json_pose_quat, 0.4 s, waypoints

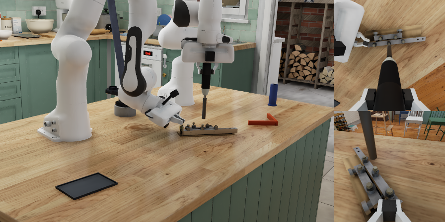R 359 -65 818, 91 25 -33, 27 -96 -1, 0. L 434 -15 1024, 0 0 -100, 72 69 0, 34. Camera 1260 -1361 1295, -58 77 -27, 79 61 3
{"right": {"position": [0.359, -0.065, 0.818], "rotation": [0.080, -0.809, -0.108, -0.572], "gripper": 0.000}, "left": {"position": [0.434, -0.015, 1.024], "rotation": [0.002, -0.391, -0.920, -0.002], "gripper": 0.034}}

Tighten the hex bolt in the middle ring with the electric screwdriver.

{"right": {"position": [0.359, -0.066, 0.815], "rotation": [0.079, -0.811, -0.109, -0.569]}, "left": {"position": [0.435, -0.017, 1.023], "rotation": [0.002, -0.388, -0.922, 0.000], "gripper": 0.000}}
